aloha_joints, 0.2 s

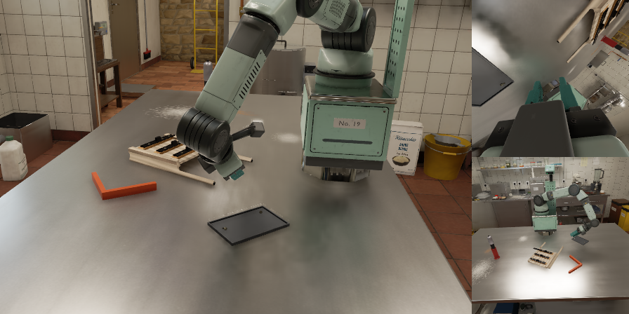R joints -66 69 -13 79 -7 82 26, 266 269 98, -14 -79 -60, 61 -55 57, 36. Camera 167 1158 469, 9 -93 -36, -99 -11 3
[-1.150, 1.197, -0.225, 1.383, -0.120, 1.438, 0.446, 0.38]

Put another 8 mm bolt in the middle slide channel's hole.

[-1.173, 1.268, -0.140, 1.307, -0.201, 1.518, 0.248, 0.38]
